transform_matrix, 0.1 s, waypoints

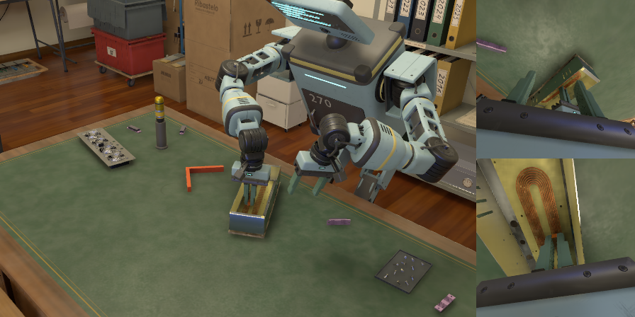R 565 39 32, 2 -1 -100, 53 -84 1, 7. L 567 241 164, 6 -32 -94, 86 -46 21, 66. Base. Camera 1554 954 918, -63 -61 -48, -71 71 2
right matrix: 0.845 0.535 0.016 0.565 0.535 -0.845 -0.007 0.039 0.010 0.014 -1.000 0.032; gripper: 0.007
left matrix: 0.506 0.860 0.061 0.567 0.826 -0.463 -0.322 0.241 -0.249 0.214 -0.945 0.164; gripper: 0.066
base: 0.000 0.000 0.000

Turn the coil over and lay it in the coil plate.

right matrix: 0.848 0.530 0.020 0.565 0.530 -0.848 0.004 0.039 0.019 0.007 -1.000 0.028; gripper: 0.000
left matrix: 0.506 0.861 0.060 0.567 0.826 -0.463 -0.323 0.240 -0.250 0.213 -0.945 0.164
base: 0.000 0.001 0.000
